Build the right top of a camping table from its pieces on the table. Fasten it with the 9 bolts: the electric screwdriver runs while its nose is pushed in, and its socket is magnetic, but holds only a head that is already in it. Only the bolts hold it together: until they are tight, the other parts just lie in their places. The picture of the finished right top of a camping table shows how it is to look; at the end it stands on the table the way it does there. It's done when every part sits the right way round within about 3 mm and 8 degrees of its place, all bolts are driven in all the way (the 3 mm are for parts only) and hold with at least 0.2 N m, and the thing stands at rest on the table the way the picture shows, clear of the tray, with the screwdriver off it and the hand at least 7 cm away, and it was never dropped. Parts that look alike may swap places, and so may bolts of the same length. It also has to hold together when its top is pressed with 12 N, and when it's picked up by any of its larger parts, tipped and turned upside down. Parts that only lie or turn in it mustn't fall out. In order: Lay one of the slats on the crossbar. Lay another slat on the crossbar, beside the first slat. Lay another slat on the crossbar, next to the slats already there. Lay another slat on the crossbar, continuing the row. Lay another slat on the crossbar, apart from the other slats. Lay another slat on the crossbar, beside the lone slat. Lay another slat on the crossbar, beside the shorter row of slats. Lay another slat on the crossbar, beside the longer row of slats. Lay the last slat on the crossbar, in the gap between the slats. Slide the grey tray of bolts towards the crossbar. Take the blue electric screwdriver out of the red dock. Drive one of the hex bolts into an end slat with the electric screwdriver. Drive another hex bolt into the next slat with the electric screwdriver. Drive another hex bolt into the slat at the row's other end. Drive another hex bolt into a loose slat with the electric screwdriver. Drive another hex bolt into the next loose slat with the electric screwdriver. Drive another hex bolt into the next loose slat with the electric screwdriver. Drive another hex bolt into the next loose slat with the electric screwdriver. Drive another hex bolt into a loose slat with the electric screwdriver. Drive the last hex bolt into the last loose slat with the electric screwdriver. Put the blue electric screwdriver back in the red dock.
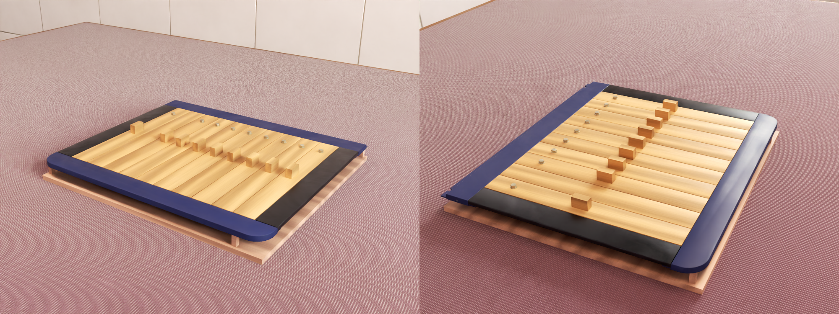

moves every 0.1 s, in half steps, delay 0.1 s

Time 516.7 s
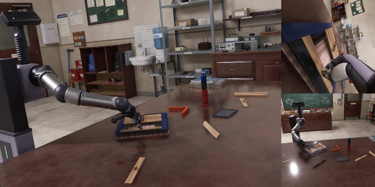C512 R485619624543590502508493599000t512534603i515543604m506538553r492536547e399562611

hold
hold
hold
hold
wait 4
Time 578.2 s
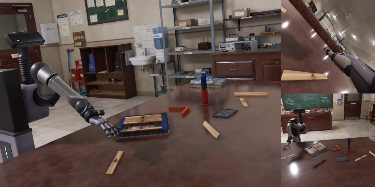C512 R453605556524592470562462432017t559571574i525599598m504603604r484599599e374532614

Rt462431529i490491505m501440467r507438474
Rt456443517i492492504m501458459r506451458
Rt463463503r504478460
Rt482481497r501496478
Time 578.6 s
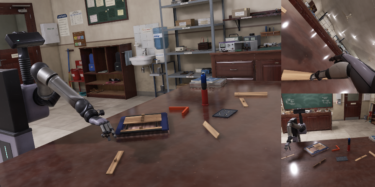C512 R453605556524592470562462432049t526503606i514590603m505538572r491534570e374532614

Rt492491497m500499494r500500492
Rm500500496r500500497
Rt498498499
hold
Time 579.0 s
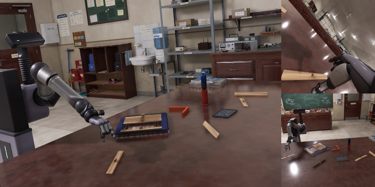C512 R453605556524592470562462432059t514490603i513587604m505537563r492533556e374532614

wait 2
Rt500504501i500498500
R508498493499496503500t500509502i500495501
R518500480500492507500t500511502i500493501
R538502451499484514500t500514501i500491500
